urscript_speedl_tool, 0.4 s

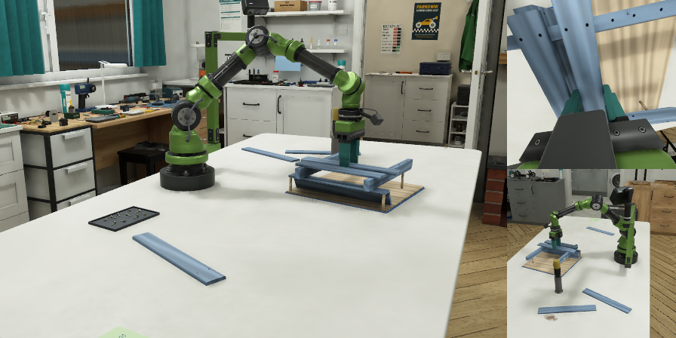R 272 334 1423, 1 100 0, 60 0 80, 43. Camera 430, 0 24 97, 100 0 0

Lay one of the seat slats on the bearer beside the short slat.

speedl(in_tool([0.000, 0.000, 0.000, 0.00, 0.00, 0.00]), a=5)
rq_move(97)
